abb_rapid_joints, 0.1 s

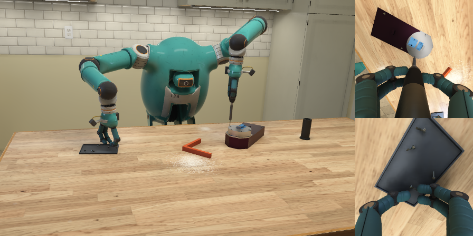R joints 80 75 -59 74 90 -85 168, 553 -426 13, -7 2 -100, -87 -48 5, 11, tips 0 -15 130, 12 14 131, -12 13 131. L joints 146 47 -119 78 -49 73 23, 570 94 204, -2 -2 -100, 92 -38 -1, 21, tips 0 21 130, 12 -18 131, -12 -16 131. Torso joints 390. Base. Camera 1915 -524 527, -92 26 -28, 26 97 4
T_ROB_R: MoveAbsJ [80.3,75.3,-58.9,74.2,90.4,-84.8,168.2], vmax, fine, tool0;
T_ROB_R: g_MoveTo 11.1;
T_ROB_R: Set_thumb [0.0,-14.6,129.6];
T_ROB_R: Set_index [11.5,13.9,130.8];
T_ROB_R: Set_middle [-11.5,13.4,130.9];
T_ROB_L: MoveAbsJ [146.0,46.7,-118.6,78.4,-48.7,73.3,23.1], vmax, fine, tool0;
T_ROB_L: g_MoveTo 20.5;
T_ROB_L: Set_thumb [0.0,20.7,129.5];
T_ROB_L: Set_index [11.5,-17.6,130.7];
T_ROB_L: Set_middle [-11.5,-16.2,130.6];
Set_torso [389.6];
Set_base [0.0,0.0,0.0];

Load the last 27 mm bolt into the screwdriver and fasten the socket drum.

T_ROB_R: g_MoveTo 11.4;
T_ROB_R: Set_thumb [0.0,-14.1,130.3];
T_ROB_R: Set_index [11.5,13.4,131.2];
T_ROB_R: Set_middle [-11.5,13.6,130.9];
T_ROB_L: MoveAbsJ [146.0,46.9,-118.7,78.6,-48.8,73.2,23.0], vmax, fine, tool0;
T_ROB_L: g_MoveTo 5.8;
T_ROB_L: Set_thumb [0.0,7.4,123.1];
T_ROB_L: Set_index [11.5,-3.9,122.8];
T_ROB_L: Set_middle [-11.5,-4.1,124.5];
